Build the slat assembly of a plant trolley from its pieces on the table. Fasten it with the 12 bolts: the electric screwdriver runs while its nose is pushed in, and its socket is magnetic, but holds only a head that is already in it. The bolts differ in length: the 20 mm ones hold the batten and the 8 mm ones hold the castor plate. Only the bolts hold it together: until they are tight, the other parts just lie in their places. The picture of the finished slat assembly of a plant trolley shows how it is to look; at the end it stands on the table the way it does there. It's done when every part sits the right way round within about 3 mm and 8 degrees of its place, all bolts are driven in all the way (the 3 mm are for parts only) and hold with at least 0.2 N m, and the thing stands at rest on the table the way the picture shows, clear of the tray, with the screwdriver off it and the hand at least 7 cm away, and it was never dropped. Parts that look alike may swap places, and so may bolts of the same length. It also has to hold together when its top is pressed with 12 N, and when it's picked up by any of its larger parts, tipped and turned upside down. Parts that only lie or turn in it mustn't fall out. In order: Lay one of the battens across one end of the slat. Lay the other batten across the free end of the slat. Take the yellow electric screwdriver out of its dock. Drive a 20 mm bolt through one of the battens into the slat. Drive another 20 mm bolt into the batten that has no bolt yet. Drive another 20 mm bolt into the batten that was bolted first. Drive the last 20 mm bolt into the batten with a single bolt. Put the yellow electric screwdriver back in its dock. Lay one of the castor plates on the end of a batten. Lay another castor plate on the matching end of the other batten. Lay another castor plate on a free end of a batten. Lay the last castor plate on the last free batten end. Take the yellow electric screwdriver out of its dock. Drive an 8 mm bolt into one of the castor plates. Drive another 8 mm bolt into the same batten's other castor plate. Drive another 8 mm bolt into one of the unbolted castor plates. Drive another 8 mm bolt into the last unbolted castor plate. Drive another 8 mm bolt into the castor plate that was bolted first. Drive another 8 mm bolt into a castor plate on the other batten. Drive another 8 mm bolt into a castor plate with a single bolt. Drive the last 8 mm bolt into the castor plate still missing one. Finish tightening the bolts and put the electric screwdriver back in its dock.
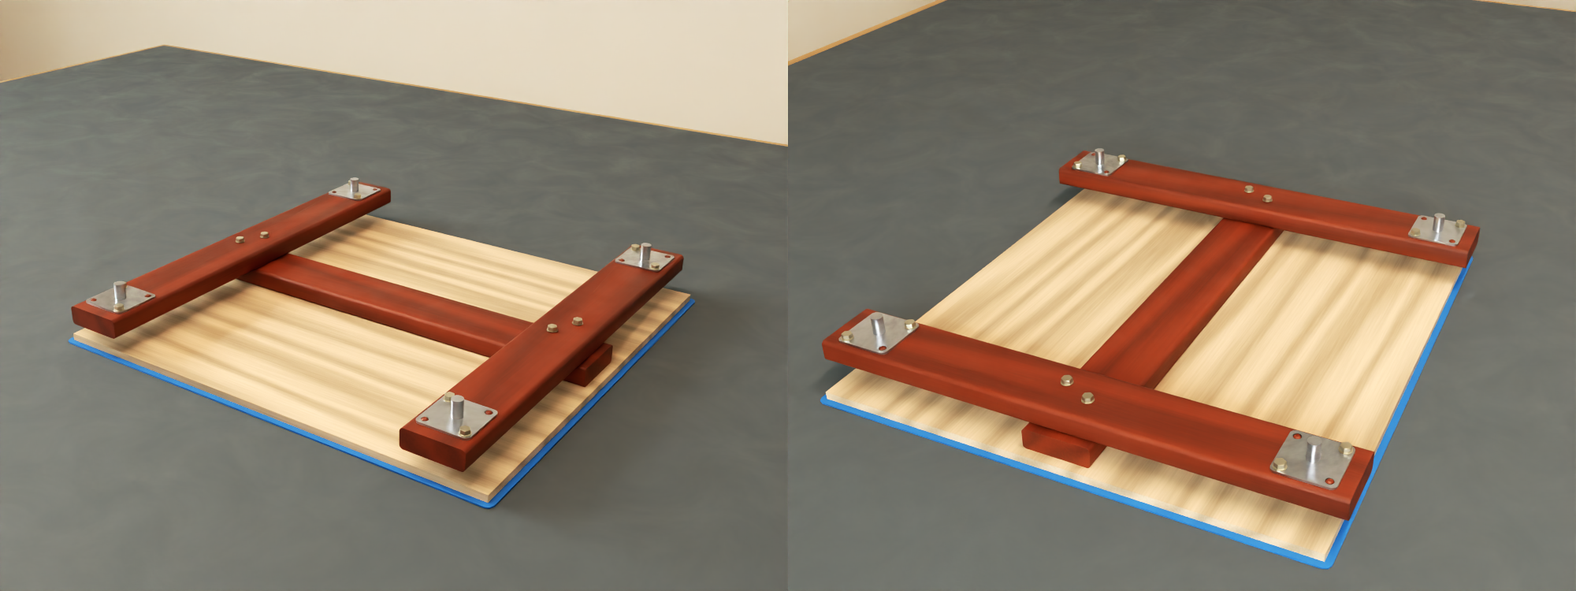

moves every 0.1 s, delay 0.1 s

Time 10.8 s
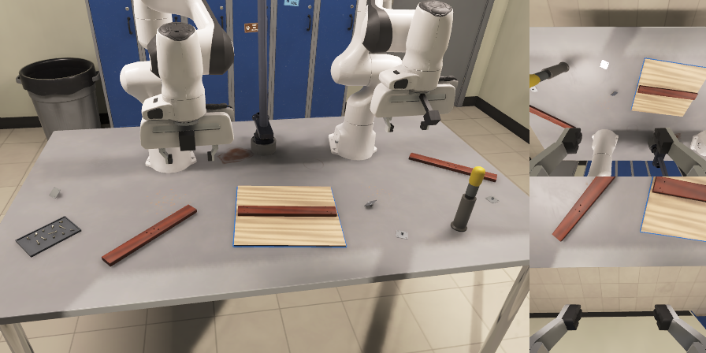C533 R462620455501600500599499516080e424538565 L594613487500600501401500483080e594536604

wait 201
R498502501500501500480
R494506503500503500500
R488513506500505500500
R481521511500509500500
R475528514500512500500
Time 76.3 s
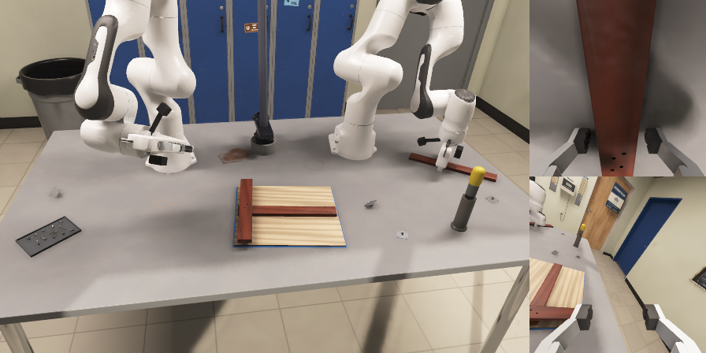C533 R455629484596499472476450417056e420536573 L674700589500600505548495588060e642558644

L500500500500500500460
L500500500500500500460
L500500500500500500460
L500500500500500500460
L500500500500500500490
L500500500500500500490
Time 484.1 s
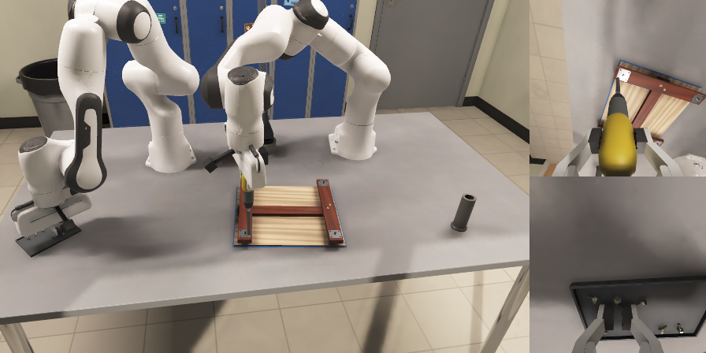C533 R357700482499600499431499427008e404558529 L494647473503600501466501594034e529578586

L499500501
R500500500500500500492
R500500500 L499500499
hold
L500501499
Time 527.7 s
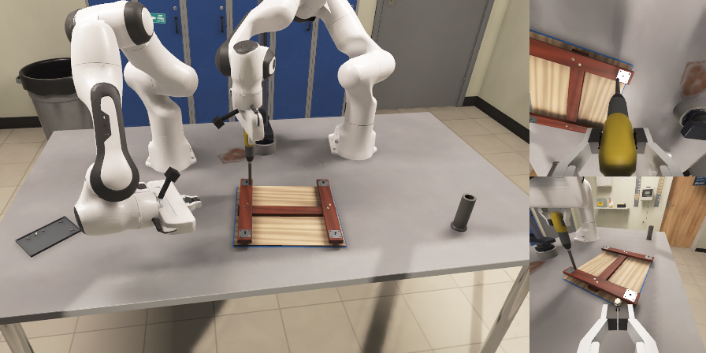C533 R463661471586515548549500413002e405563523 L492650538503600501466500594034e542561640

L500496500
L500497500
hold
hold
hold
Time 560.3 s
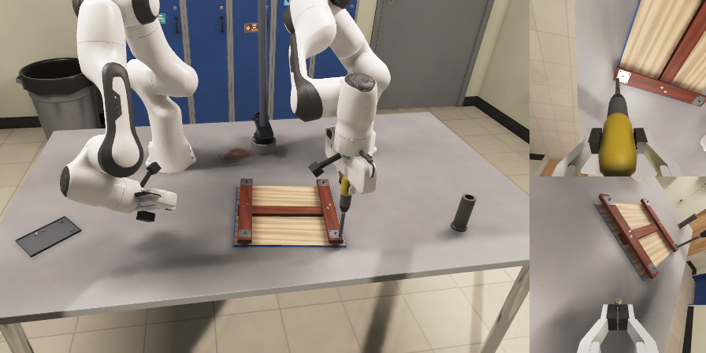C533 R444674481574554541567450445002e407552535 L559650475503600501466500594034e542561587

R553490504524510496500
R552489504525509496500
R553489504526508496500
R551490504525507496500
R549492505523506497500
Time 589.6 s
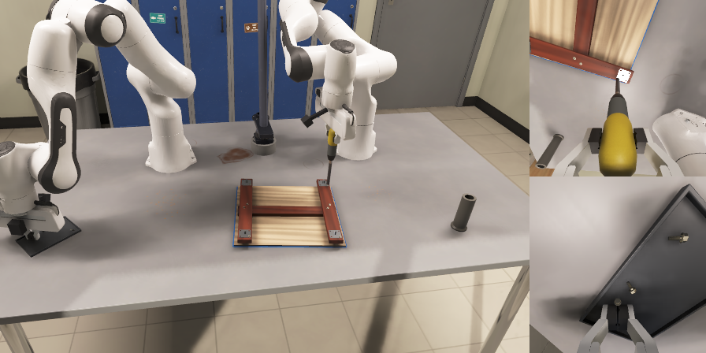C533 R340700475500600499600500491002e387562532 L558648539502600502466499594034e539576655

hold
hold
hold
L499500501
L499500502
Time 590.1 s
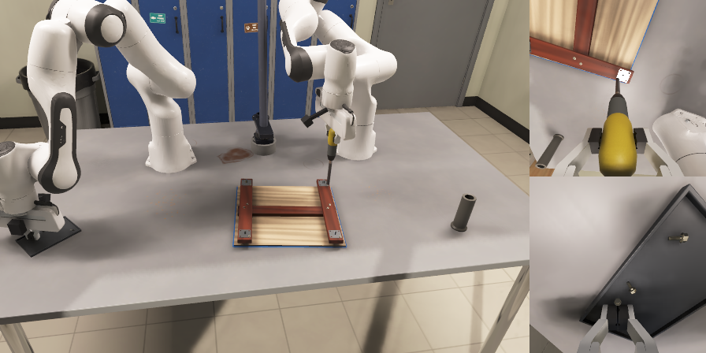C533 R340700475500600499600500491002e387562532 L558648539502600502466499594034e539576656

L499500502
L499500501
L499500501
L499500501
hold
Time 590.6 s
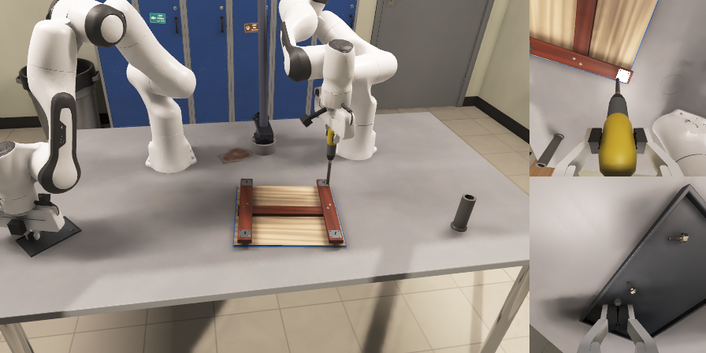C533 R340700475500600499600500491002e387562532 L557648540503600501466500594034e539577657

L500500500
L501500499
hold
hold
hold
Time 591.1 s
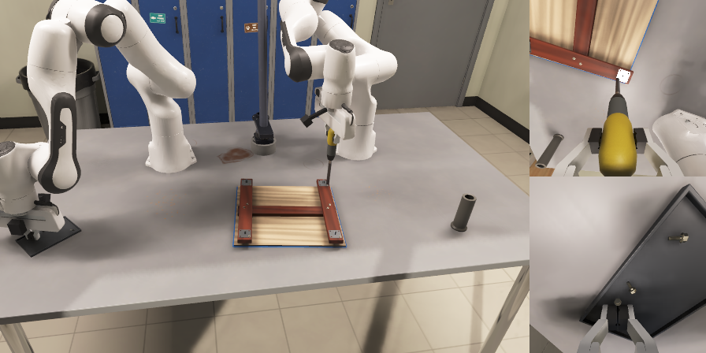C533 R340700475500600499600500491002e387562532 L558648540502600501466500594034e539576657

hold
hold
hold
hold
hold
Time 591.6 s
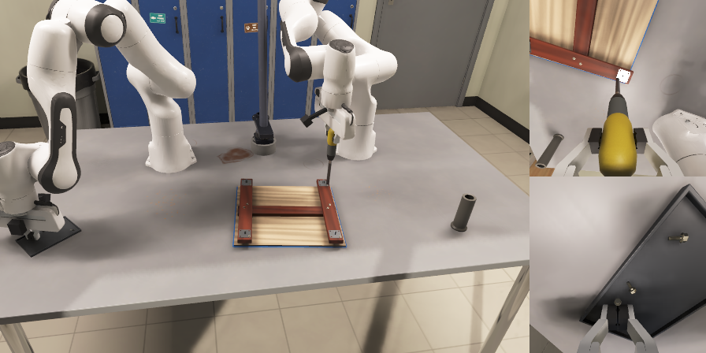C533 R340700475500600499600500491002e387562532 L558648540503600501466500594034e539576657

hold
hold
R500497500 L500501500
R500493500 L500502501
R503487500500501499500 L501503501
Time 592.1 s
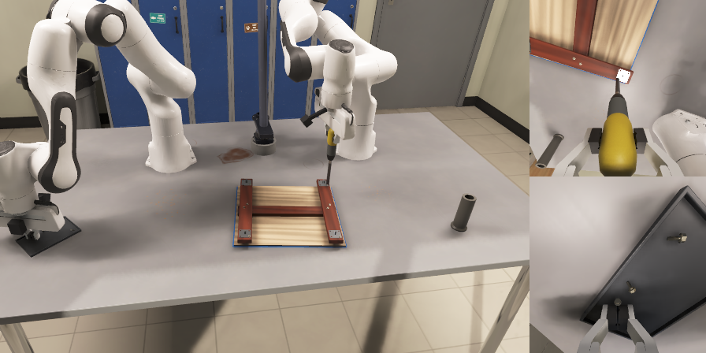C533 R340699475500600499600500491002e387561532 L558649540503600501466500594034e539577657

R509483501501502498500 L501504501
R520482501503503496500 L501505500
R533484502506505492500
R543487503507508489500 L500504500
R549489504508510488500 L500504501
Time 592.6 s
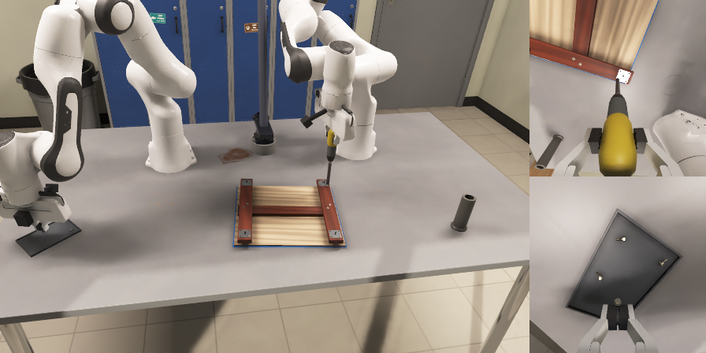C533 R351691475509600504598492484002e392556536 L558649540502600501466500594034e539576656

R553491504509509488500
R554491503510509488500 L501504501
R554490503510509488500
R554490504511509488500
R554490504511509488500
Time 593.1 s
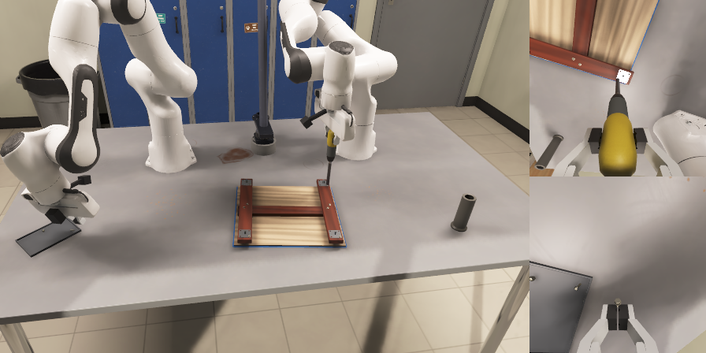C533 R382686478533593518589475462002e400550540 L558650540503600501466500594034e539576657

R554490503512509488500
R553490503512509488500 L501504501
R553491503512508489500
R553490503512508489500
R553490502513508489500
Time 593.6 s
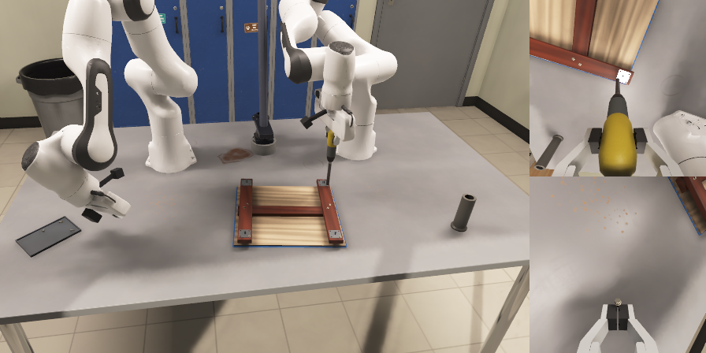C533 R410681480554579529576470443002e405549540 L558650540502600501466500594034e539576657

R554490502513507489500
R554490503514507489500 L501504501
R554490503514507490500
R553490503514506490500e502505492 L500504500
R553490503514506490500
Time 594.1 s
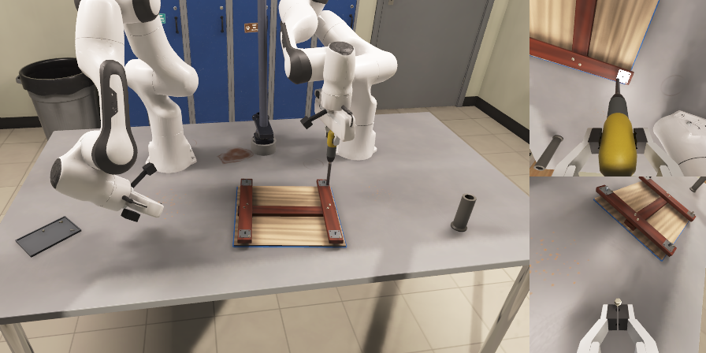C533 R438675482570560539563474427002e408551537 L558650540503600501466500594034e539576656

R552489503515506490500
R553489503515505490500
R552490503515505491500
R553490503515504491500
R553489502515504491500 L501503501
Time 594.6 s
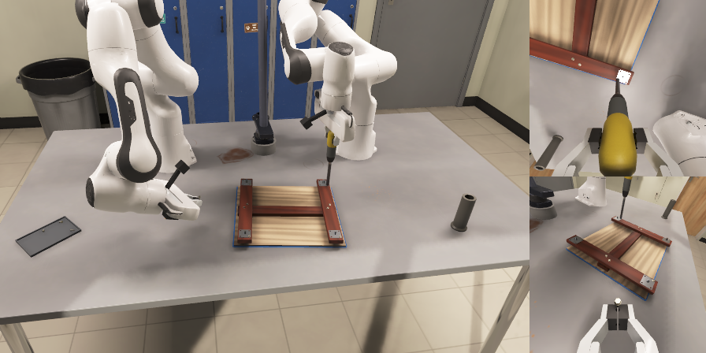C533 R466669484581536546553487416002e411555531 L558650540503600501466500594034e539576656

R552490503515503491500
R548492503514503492500
R542495505511503494500
R535498507507502496500
R527501508503501497500
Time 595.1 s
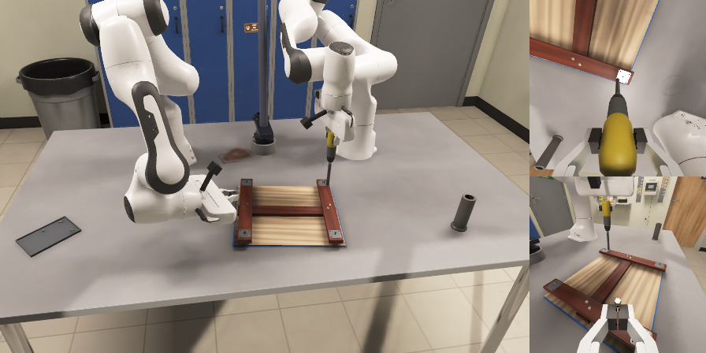C533 R489666487586516548549500413002e415560525 L558650540502600501466500594034e539576656

R522503509
R515503508
R511502506
R506501503
hold
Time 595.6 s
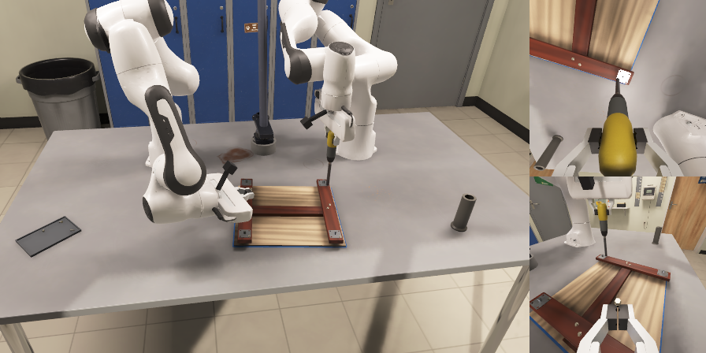C533 R497667490587514548548500413002e417561524 L558650540502600501466500594034e539576656

hold
hold
hold
hold
L500502501
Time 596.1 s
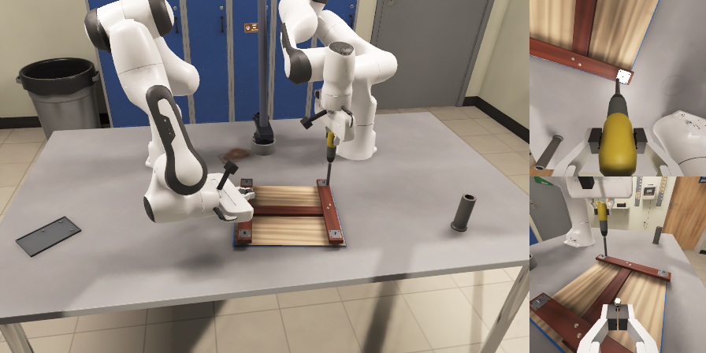C533 R497667491587514548548500412002e418561524 L558650540502600501466500594034e539576656

L500499500
L500497500
hold
hold
hold
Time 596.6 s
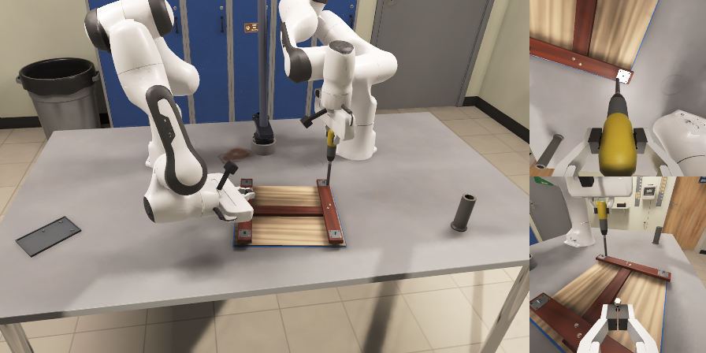C533 R497667490587514548548500412002e418561524 L558649540503600501466500594034e539576657

hold
hold
hold
hold
hold
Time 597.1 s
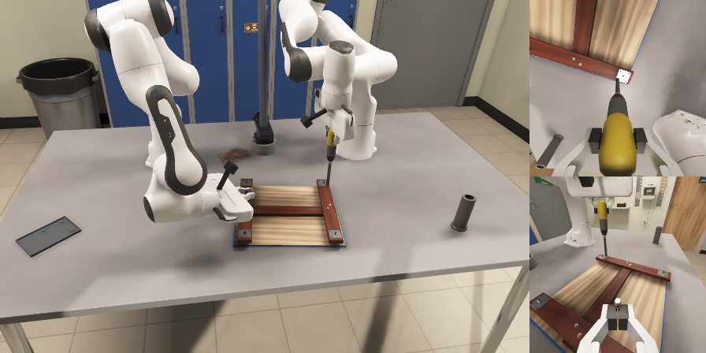C533 R497667490587514548548500412002e418561524 L558649540503600501466500594034e539576657

hold
hold
hold
hold
hold
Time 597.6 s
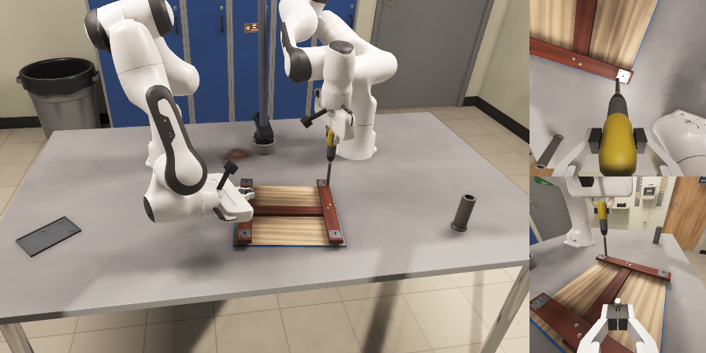C533 R497667490587514548548500412002e418561524 L558649540503600501466500594034e539576657

hold
hold
hold
hold
hold
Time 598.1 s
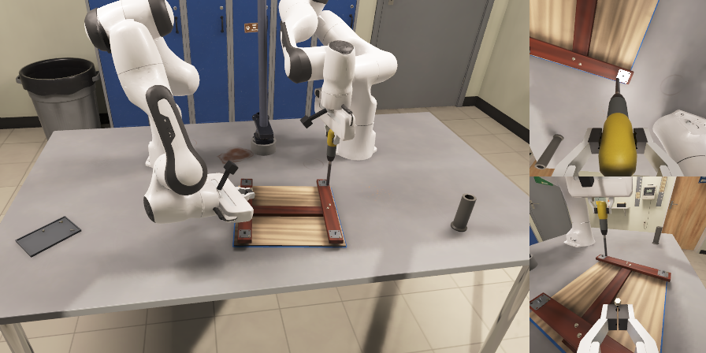C533 R497667490587514548548500412002e418561524 L558649540503600501466500594034e539576657

hold
hold
hold
hold
hold
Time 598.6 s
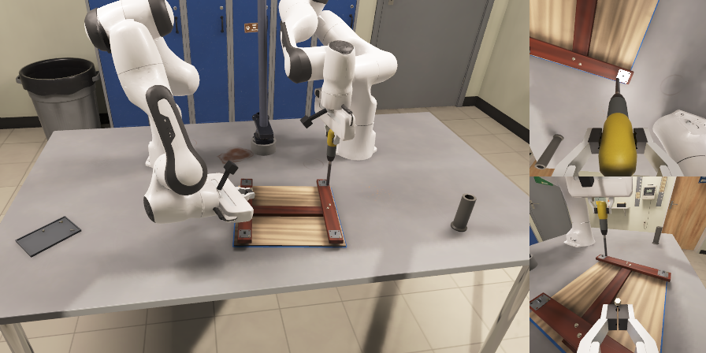C533 R497667490587514548548500412002e418561524 L558649540503600501466500594034e539576657

hold
hold
hold
hold
hold
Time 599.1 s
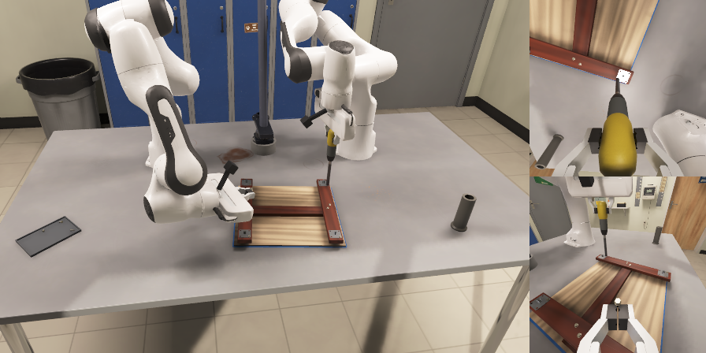C533 R497667490587514548548500412002e418561524 L558649540503600501466500594034e539576657

hold
hold
hold
hold
hold
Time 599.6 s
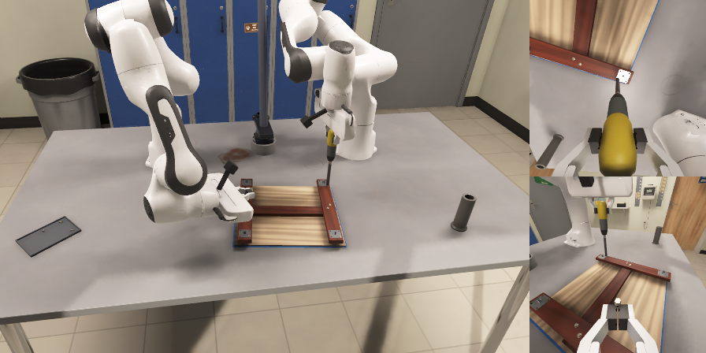C533 R497667490587514548548500412002e418561524 L558649540503600501466500594034e539576657

hold
hold
hold
hold
hold
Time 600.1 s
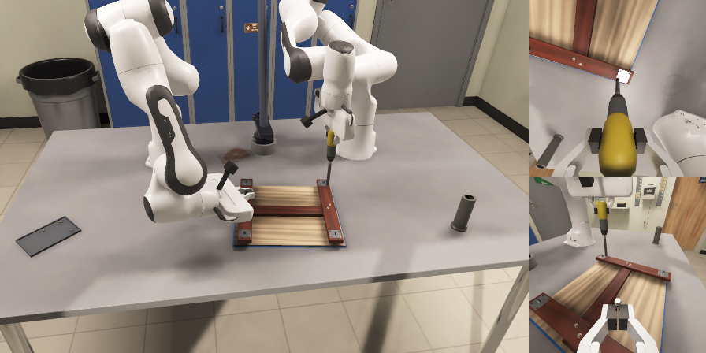C533 R497667490587514548548500412002e418561524 L558649540503600501466500594034e539576657

hold
hold
hold
hold
hold
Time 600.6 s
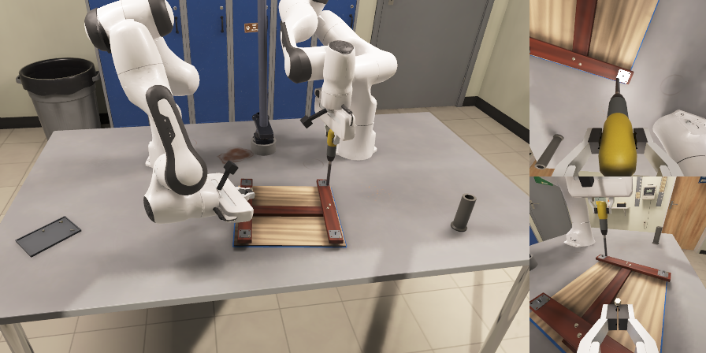C533 R497667490587514548548500412002e418561524 L558649540503600501466500594034e539576657

hold
hold
hold
hold
hold
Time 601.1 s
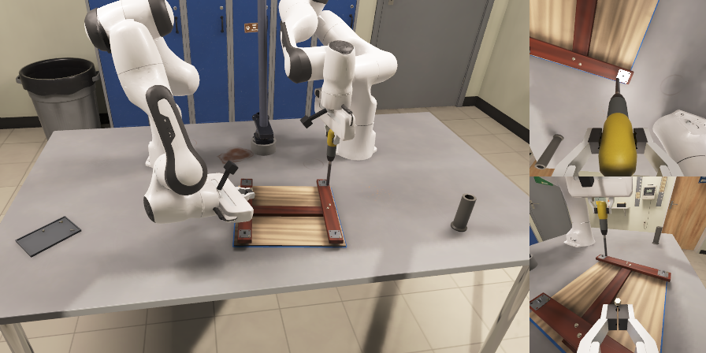C533 R497667490587514548548500412002e418561524 L558649540503600501466500594034e539576657

hold
hold
L500499500
L500498500
L500496499
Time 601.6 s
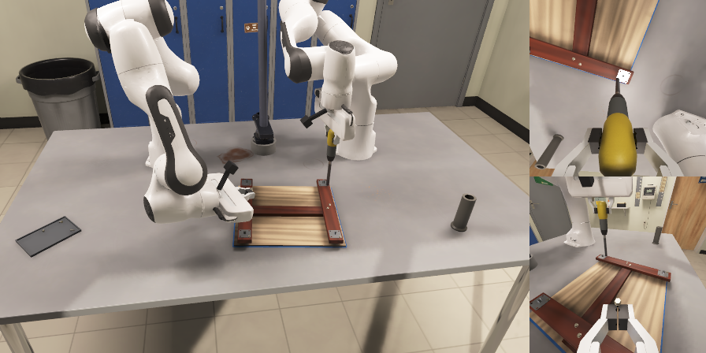C533 R497667490587514548548500412002e418561524 L558649540503600501466500594034e539576657

L500494499
L500493500
L499493500500500500500
L499492499
L494488494
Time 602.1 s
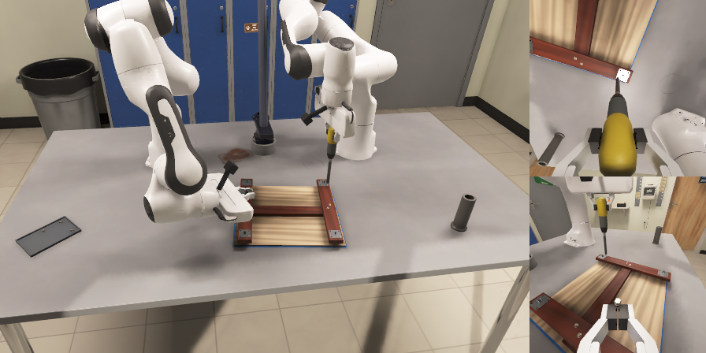C533 R497667490587514548548500412002e418561524 L557646539503600501466500594034e539576657

L486484488
L477481482
L470480476
L466479472
L465480471e490493474
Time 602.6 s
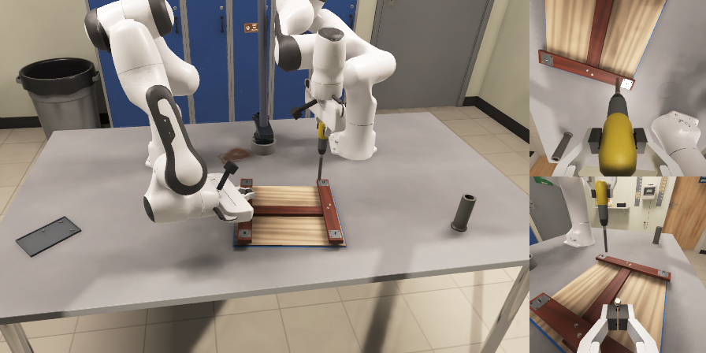C533 R497667491587514548548500412002e418561524 L545637529503600502466500594034e536573648

L465480471
L465480471
L465479471
L465479470
L465479470e494496469
